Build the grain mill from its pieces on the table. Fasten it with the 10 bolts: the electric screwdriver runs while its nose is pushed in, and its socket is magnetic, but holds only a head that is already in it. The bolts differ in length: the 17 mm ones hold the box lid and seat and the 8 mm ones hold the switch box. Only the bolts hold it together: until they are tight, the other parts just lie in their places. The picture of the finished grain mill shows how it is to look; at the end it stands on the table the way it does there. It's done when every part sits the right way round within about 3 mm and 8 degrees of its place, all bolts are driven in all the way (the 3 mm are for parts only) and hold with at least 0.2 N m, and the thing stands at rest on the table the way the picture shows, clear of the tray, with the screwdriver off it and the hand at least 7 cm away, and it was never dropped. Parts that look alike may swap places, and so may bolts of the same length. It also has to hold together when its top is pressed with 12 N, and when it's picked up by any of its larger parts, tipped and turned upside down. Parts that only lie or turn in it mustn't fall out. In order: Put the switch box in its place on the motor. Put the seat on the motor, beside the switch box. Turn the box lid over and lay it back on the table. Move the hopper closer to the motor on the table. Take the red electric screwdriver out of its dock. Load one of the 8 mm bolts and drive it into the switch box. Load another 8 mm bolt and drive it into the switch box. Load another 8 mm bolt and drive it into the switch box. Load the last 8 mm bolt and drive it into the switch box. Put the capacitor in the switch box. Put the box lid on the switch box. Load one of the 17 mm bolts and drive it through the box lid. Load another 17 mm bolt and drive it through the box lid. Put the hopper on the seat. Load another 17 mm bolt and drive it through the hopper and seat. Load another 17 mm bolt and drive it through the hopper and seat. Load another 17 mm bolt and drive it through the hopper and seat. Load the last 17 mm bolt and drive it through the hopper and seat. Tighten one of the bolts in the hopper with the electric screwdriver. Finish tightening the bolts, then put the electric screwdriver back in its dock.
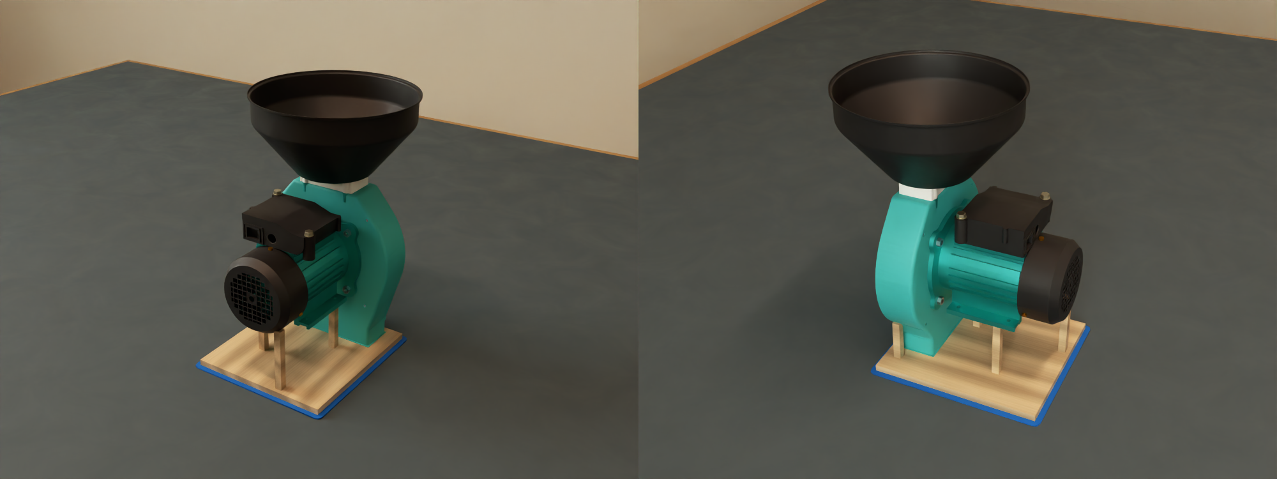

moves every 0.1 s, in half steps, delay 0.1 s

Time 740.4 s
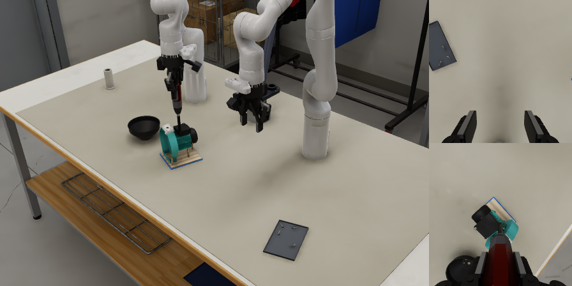C533 R459706642502600501472501404030e449612720 L521710590500600501430499572056e573600642

hold
hold
hold
hold
hold
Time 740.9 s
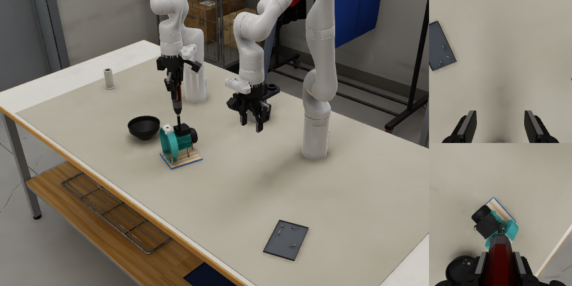C533 R459706643502600500472501404030e449612720 L521710590500600501430499572056e573600642

R500510500
hold
hold
hold
hold
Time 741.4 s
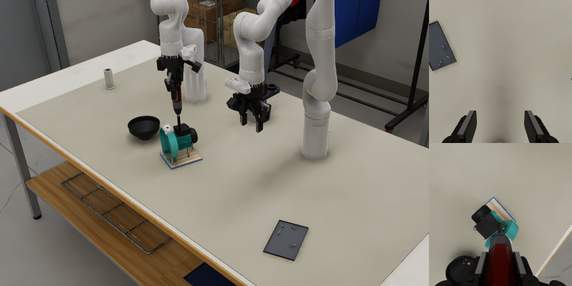C533 R459707643502600500472501404030e449613720 L521710590500600501430499572056e573600642

hold
hold
R499510501
hold
hold
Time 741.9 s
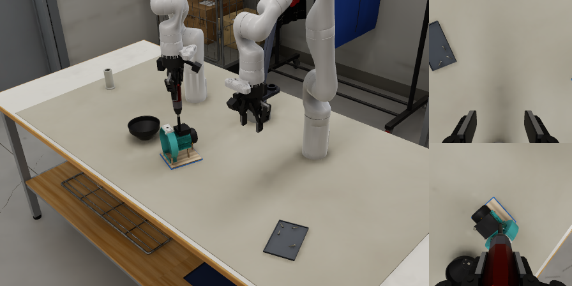C533 R459707643502600500472501404030e449613720 L521710590500600501430499572056e573600642

hold
hold
R500510500
hold
hold
